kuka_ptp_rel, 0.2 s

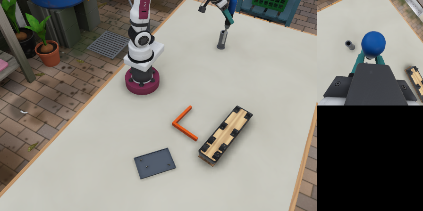R joints -54 4 118 -24 29 10, 281 336 1026, 42 37 -82, 74 -67 8, 29. Camera 539 -804 1764, -31 55 -78, 87 49 1

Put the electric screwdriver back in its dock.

PTP_REL {A1 0.16, A2 3.23, A3 -3.26, A4 19.35, A5 -1.85, A6 -24.38}
GRIP(0.1)
